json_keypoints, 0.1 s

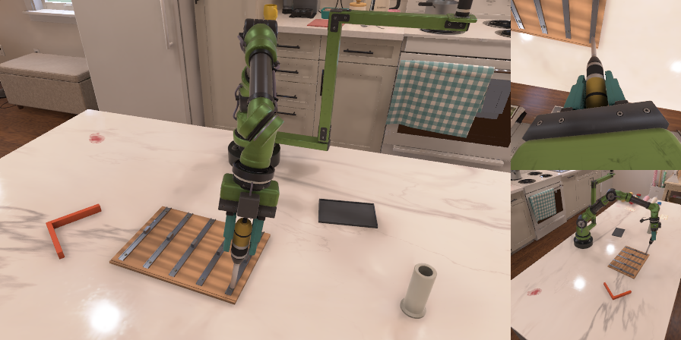R 539 163 163, 24 -10 -97, -29 94 -17, 35. Camera 988 351 632, -79 -28 -54, -33 95 -1
{"arm": {"points": [510.7, 175.2, 278.7, 546.8, 137.3, 167.3, 531.1, 189.0, 158.1]}}

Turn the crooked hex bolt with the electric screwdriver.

{"arm": {"points": [501.4, 152.3, 281.1, 537.0, 140.6, 166.6, 531.4, 159.7, 164.7]}}
